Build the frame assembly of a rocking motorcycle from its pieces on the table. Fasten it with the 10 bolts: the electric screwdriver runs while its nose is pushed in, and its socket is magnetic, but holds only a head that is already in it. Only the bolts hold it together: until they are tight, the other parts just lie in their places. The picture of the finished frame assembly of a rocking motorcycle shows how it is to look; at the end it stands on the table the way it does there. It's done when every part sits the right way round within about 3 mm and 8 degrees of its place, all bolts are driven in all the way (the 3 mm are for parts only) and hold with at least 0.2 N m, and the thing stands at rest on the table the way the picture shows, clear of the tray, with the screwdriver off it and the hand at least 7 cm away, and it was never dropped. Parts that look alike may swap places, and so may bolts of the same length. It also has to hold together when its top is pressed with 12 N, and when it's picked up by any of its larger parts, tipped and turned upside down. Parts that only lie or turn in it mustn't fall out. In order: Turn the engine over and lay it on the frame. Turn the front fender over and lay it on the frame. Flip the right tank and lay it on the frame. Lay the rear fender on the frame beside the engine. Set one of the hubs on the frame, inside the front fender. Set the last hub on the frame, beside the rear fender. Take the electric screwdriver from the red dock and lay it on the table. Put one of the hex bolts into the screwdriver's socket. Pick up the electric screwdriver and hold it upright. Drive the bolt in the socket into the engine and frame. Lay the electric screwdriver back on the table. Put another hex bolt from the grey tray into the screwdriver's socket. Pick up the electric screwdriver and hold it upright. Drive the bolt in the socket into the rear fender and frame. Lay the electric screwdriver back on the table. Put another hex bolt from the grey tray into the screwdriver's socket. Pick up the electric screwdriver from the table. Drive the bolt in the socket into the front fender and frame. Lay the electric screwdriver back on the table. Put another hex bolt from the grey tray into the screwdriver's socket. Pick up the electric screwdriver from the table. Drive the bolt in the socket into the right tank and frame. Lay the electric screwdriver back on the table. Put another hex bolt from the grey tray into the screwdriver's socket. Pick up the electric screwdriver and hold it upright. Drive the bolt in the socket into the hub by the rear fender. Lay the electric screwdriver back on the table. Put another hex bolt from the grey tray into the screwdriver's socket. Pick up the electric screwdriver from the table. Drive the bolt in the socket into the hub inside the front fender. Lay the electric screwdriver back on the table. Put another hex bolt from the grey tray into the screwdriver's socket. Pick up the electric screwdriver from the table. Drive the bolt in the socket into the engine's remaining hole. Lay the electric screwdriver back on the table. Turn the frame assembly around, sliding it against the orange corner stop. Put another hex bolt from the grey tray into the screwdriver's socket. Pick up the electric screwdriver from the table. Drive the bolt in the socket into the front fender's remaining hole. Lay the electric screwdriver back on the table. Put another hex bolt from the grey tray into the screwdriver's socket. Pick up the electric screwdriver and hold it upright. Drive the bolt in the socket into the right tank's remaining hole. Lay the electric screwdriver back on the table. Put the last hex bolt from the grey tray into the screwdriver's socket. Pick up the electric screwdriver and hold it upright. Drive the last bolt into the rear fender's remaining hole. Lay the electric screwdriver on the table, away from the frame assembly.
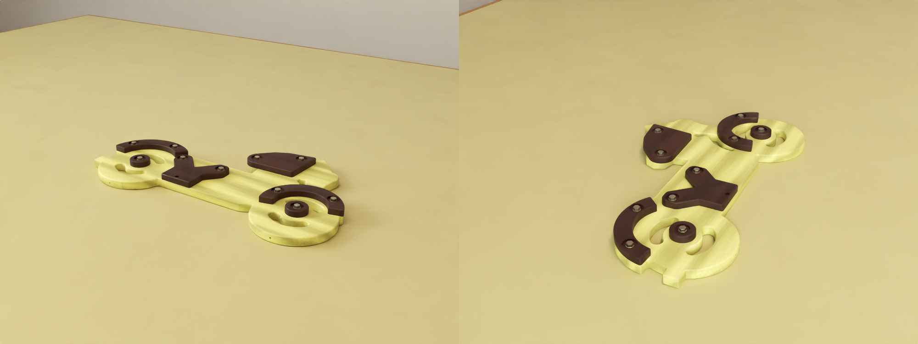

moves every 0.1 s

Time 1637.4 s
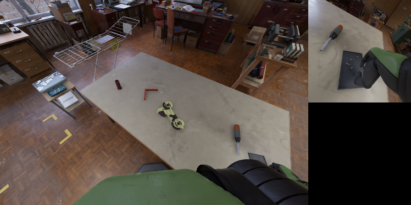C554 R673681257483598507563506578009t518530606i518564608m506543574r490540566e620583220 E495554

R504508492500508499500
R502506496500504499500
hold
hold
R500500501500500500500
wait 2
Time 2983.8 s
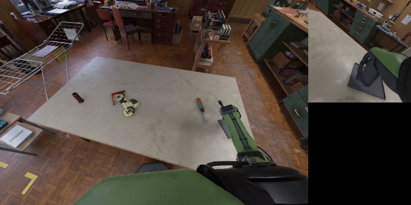C554 R638671341505599514600494507000t518541606i520554607m506545564r490543557e598611261 E495554

Ri500497498
hold
hold
hold
hold
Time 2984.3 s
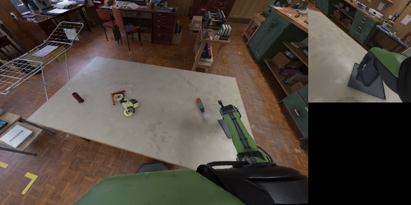C554 R638671341505599514600494507000t518541606i519554607m506545564r490543557e598611261 E495554

hold
hold
hold
hold
hold
hold
hold
hold
hold
hold
Rt500502499
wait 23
R500500498500501500500
R502501490500502500500
R504501479500504498500
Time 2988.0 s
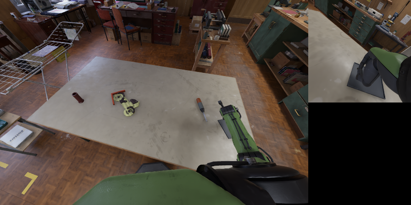C554 R639671340505599514600494505000t518541606i519554607m506545564r490543557e599611259 E495554

R506501469500506497500
R506501463500508497500
R505501459501508496500
R503500457501508496500
R501499456501508496500
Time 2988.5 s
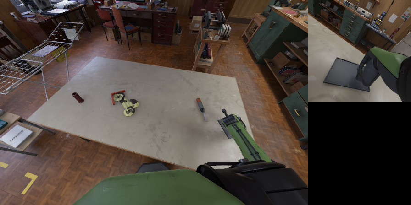C554 R642672321514598514599487492000t518541606i519554607m506545564r490543557e605608244 E495554

R499498459501507496500
R498498465500506497500
R498498474500504498500
R499499486
R499500496500501500500
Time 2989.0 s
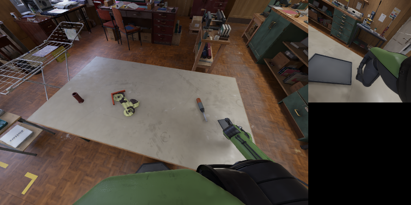C554 R641671305521597514597482483000t518541606i519554607m506545564r490543557e610602234 E495554

hold
hold
hold
R500500500
B500500502
R498499504500499501500 B500500511
